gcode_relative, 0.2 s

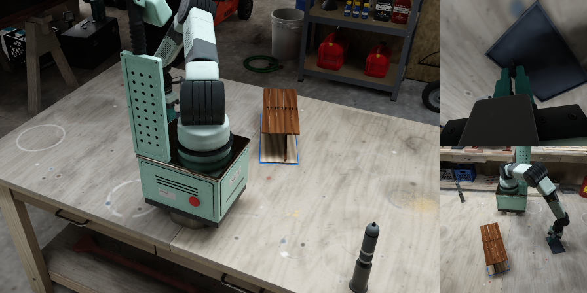R 363 319 29, 4 -13 -99, 31 94 -11, 10. Camera -927 -554 1003, 72 37 -58, 45 -89 -1

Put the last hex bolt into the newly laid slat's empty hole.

G91 G1 X1.1 Y-0.4 Z-4.0 A-0.3 B-0.1 C0.2 S10.1
